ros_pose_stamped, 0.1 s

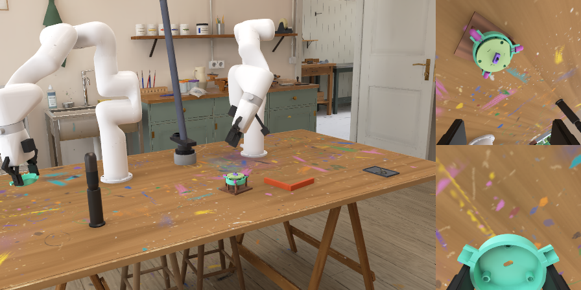R 229 -664 120, 0 14 -99, -74 67 10, 70. L 411 3 176, 0 -52 -85, 74 -57 35, 86. Camera 1656 -730 516, -85 46 -24, 48 88 -3
right_pose: {position: {x: 0.2289, y: -0.6643, z: 0.1195}, orientation: {x: -0.401, y: 0.913, z: 0.065, w: 0.027}}
right_gripper: {position: 0.0697}
left_pose: {position: {x: 0.4113, y: 0.0033, z: 0.1764}, orientation: {x: 0.880, y: 0.390, z: -0.112, w: 0.247}}
left_gripper: {position: 0.0855}

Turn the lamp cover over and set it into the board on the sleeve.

right_pose: {position: {x: 0.2490, y: -0.6095, z: 0.1348}, orientation: {x: -0.367, y: 0.920, z: 0.132, w: 0.050}}
right_gripper: {position: 0.0598}
left_pose: {position: {x: 0.3996, y: 0.0030, z: 0.2051}, orientation: {x: 0.808, y: 0.440, z: -0.191, w: 0.341}}
left_gripper: {position: 0.0876}
